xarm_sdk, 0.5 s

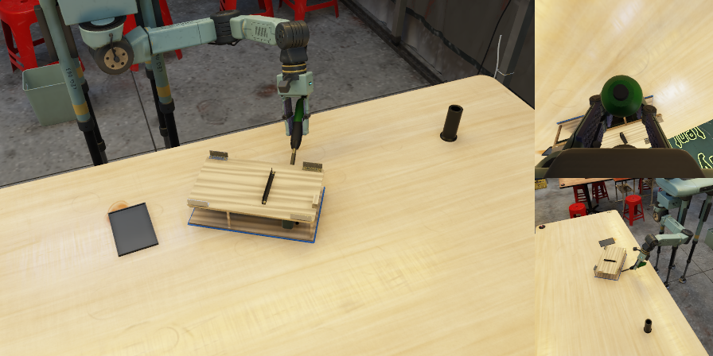R 629 426 847, 39 -8 -92, 66 72 22, 30. Base. Camera 1669 -11 1713, -69 23 -68, 34 94 -3
arm.set_servo_cartesian([629.0, 426.2, 847.4, 166.6, 19.6, 133.2])
arm.set_gripper_position(213)
base.move(0.0, 0.0, 0.0)

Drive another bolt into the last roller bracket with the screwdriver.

arm.set_servo_cartesian([629.7, 425.9, 844.4, 167.9, 21.3, 134.5])
arm.set_gripper_position(11)
